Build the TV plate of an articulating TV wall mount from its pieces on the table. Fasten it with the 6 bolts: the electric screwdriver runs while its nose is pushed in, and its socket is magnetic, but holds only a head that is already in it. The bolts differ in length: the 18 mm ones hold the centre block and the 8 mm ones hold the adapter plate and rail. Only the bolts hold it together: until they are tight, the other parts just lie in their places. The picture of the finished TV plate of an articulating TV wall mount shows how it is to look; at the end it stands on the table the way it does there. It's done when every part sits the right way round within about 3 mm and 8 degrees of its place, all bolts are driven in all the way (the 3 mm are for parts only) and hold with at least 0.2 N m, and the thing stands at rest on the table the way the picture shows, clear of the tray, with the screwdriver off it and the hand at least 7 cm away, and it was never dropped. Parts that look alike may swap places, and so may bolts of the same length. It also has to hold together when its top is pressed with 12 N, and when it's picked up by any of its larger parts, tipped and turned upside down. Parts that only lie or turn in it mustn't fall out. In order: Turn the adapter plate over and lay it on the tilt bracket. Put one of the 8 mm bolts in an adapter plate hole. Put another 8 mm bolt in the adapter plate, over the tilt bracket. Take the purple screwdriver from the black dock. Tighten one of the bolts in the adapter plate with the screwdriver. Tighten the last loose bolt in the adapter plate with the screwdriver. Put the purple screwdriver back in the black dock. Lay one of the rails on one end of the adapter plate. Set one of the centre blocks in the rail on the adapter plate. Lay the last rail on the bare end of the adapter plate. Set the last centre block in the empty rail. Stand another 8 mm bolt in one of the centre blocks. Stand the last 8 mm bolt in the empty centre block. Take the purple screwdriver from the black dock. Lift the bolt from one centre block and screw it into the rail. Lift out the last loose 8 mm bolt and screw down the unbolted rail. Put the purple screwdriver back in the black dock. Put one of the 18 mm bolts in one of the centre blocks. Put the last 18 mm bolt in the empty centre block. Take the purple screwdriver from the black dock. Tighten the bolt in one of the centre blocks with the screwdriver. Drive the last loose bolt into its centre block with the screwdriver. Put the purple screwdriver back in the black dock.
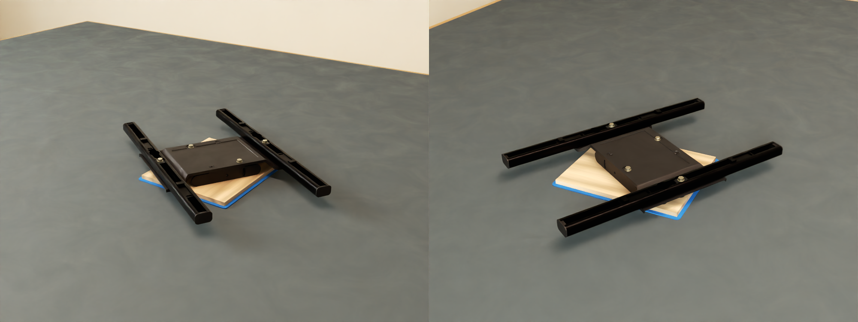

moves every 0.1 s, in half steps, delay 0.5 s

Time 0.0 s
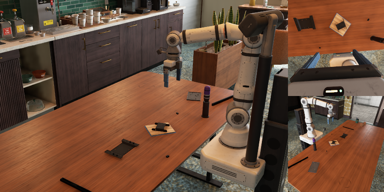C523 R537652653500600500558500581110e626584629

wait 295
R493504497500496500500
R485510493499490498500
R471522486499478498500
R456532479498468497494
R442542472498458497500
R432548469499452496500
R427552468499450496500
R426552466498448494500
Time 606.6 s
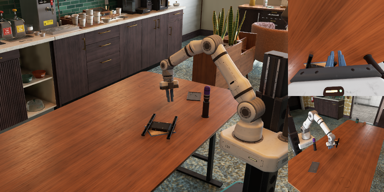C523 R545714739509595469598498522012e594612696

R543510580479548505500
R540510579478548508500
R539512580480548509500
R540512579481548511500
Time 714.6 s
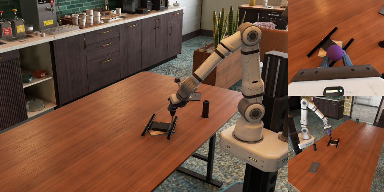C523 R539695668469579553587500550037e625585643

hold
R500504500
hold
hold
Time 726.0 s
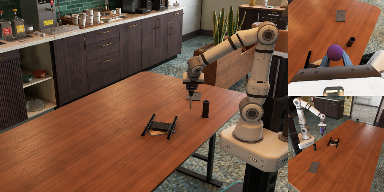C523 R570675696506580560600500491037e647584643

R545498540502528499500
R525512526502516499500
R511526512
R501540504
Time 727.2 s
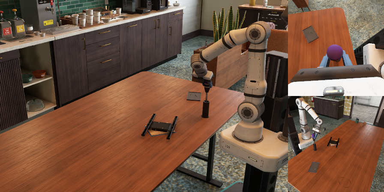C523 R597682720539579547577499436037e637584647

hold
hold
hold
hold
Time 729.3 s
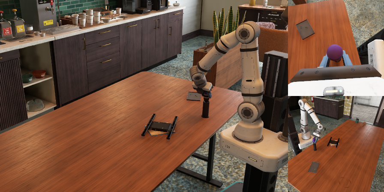C523 R597698720539579547577499436037e627586654

hold
hold
hold
hold
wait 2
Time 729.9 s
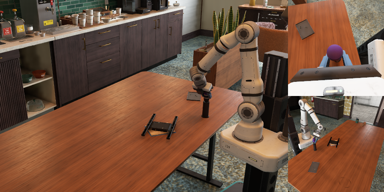C523 R597699720540579547577499436037e626586655

R498498501500498500521
hold
hold
hold
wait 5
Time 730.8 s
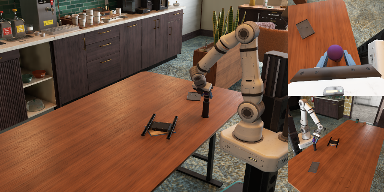C523 R597699720539579547578499437054e626586655

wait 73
R498496497
R495490493
R490474490
R487456485
R484440480
R480428475
R478424476498498501500
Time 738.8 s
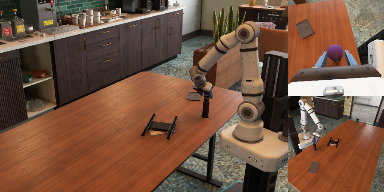C523 R597698720539579547578499437058e627586654

R480428485497494502500
R483440497493486505500
R488454511490476507500
R493466522487470509460
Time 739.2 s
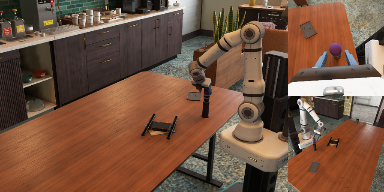C523 R594689716539579547578499437058e631585650

R496474529484466509460
R497480531483464507460
R499482530483466507460
R501482529485468506465
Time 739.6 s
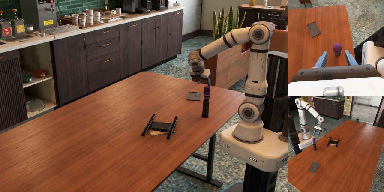C523 R590674714532582547583499445058e642584644

R499482530486468505500
R498482528485468503500
R498482528485468503500
R499484530484468501500
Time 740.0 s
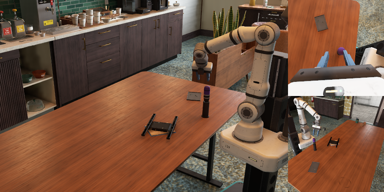C523 R589670720516589543594499467038e646584639

R499484530483468500500
R498482533483466500500
R500480534482464498500
R499478537481462496500
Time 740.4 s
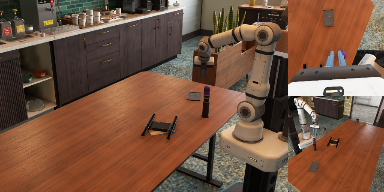C523 R589666726504594535599500488012e645584639

R497478541479458495500
R496476544480456492500
R497476546479456490500
R499476544479454490500
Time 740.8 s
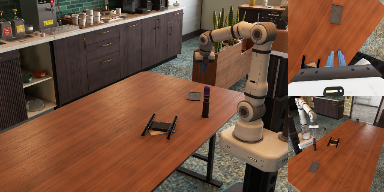C523 R589663732498597525600500509012e642584642

R500476546479454488500
R500476546481452486500
R499476547481452484500
R499482547483452483500
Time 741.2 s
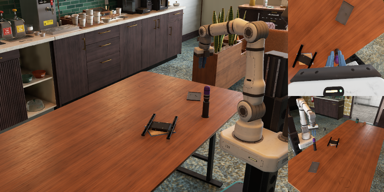C523 R589658740496599510593500537012e636585652

R499494547485454481500
R497516546486454480500
R499536544488452476500
R499554544491452477500
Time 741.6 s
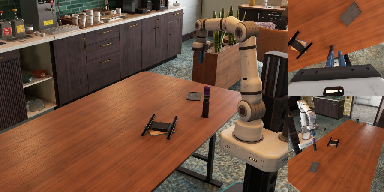C523 R589653749504600495575501566012e629588668

R497564546491452477500
R496570547493454476500
R495574549496454476500
R495572549498452477500
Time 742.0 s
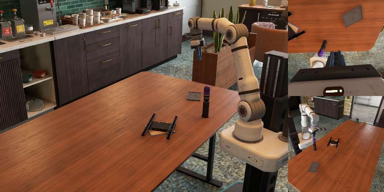C523 R589653759520597487550501586012e621594682

R497572548500452476500
R494572548503452476500
R496570547505452475500
R496570547506452477500
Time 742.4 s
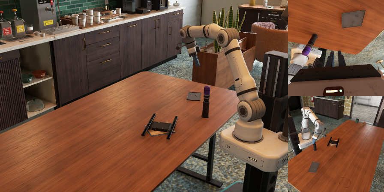C523 R589666768539592491519501598012e613601693

R495572549508452477500
R494574551511452478500
R494572548512452479500
R494572548514452481500
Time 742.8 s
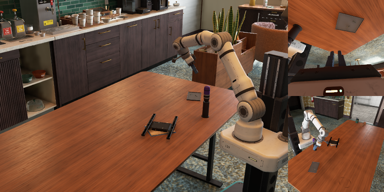C523 R588683780556582509482501598012e604609700

R495572545516454481500
R495572542517454483500
R495568542519454485500
R496562539518456487500
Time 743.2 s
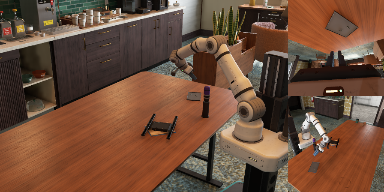C523 R587698790562571534451502587012e599614702

R495556535516462491500
R497548527513470494500
R498540518509480496500
R500534510506488498500
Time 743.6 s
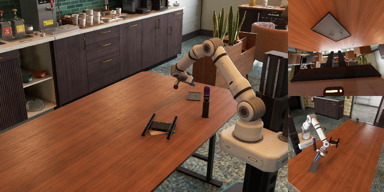C523 R586712799555558560426502567012e596618706

R499524503
R500514500
R500506500
hold
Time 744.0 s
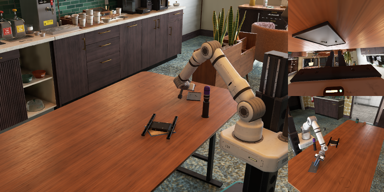C523 R586722805544550575413501549012e595623710

hold
hold
hold
hold
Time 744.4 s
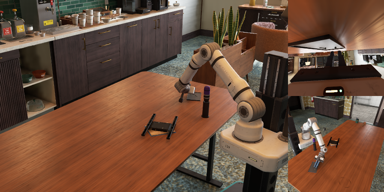C523 R585726805542549577412501547012e595625711

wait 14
R500502500
R500506500
R499508498
R499510498
R499510498
R500512500
R500510500
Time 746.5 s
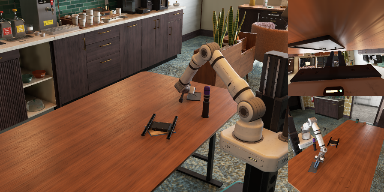C523 R586726805542549577412501548012e595626712

R500508500
R500504500
R502506499
R500500500
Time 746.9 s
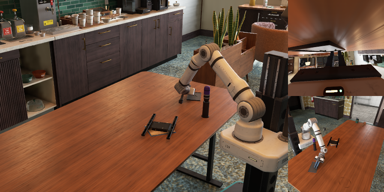C523 R585728805542549577412501547012e594627712

hold
hold
hold
hold
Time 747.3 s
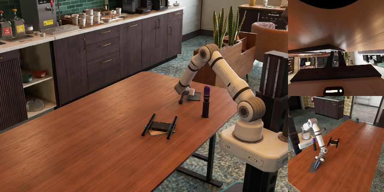C523 R585729805542548577412500548012e594628713

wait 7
R500500500500500500488
hold
hold
R502500499
hold
hold
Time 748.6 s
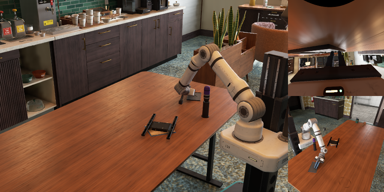C523 R585729805542549577412501548012e594628713

hold
hold
hold
hold
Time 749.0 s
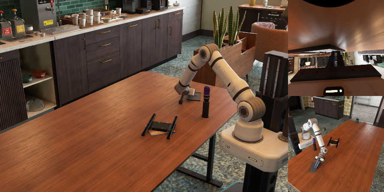C523 R585729805542549577412501548006e594628713

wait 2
R500496500
R498488501
R496478498
R490470490497504502500
R484470477492510503500
R470474457486516507500
R460482438482522513500
R451480422480528516500
R447482413478532518500
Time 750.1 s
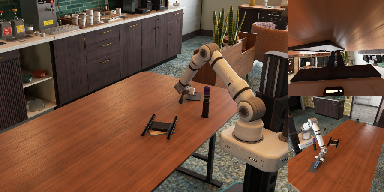C523 R585727805542549577412501548006e594626712

R443482408476534519500
R441482407476534522500
R442482409478534525500
R443480408479534526500
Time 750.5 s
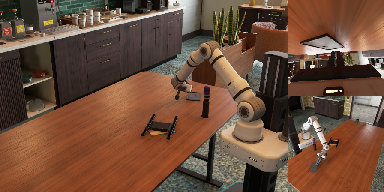C523 R578721795547559566419500558006e592620704

R442480406479534526500
R441480407482534527500
R441480407485534527500
R442482406486534529500
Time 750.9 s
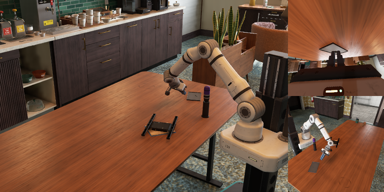C523 R568718779550572547432500573006e589618699

R444486405487534531500
R446490404490534531500
R446496404491534533500
R446500404493534532500
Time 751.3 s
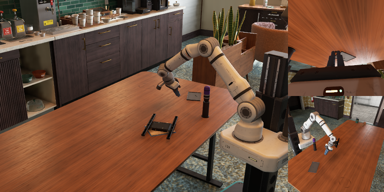C523 R555714759543587524453499588006e588613691

R447504406496534532500
R450506406497532531500
R448506404498532533500
R446506404501532533500
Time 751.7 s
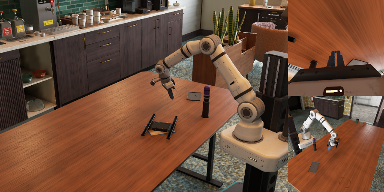C523 R544711742529595511472498596006e590608685

R446508404503534532500
R448508404504532531500
R453508408505530528500
R458506415507526527500
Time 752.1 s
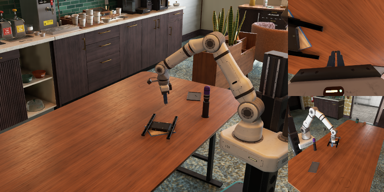C523 R532712721507600504498496600006e593601675

R462506424507524524500
R463506433505520521500
R467506442504518517500
R473506453505514514500
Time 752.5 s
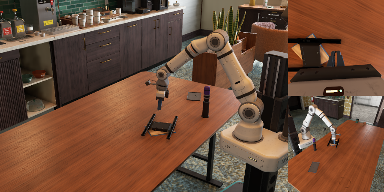C523 R522713704489599507519495598006e594598667

R480514468504510509500
R488522479502506506500
R494524492
R498518497501500502500
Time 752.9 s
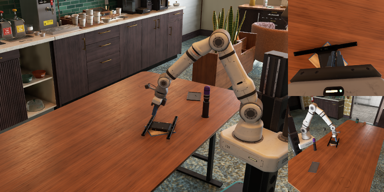C523 R513715687473595516537495593006e594596658

hold
hold
hold
R501500502
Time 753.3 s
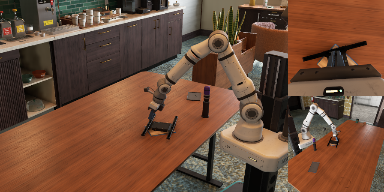C523 R509718681469593520544495590006e591598655

hold
hold
hold
hold
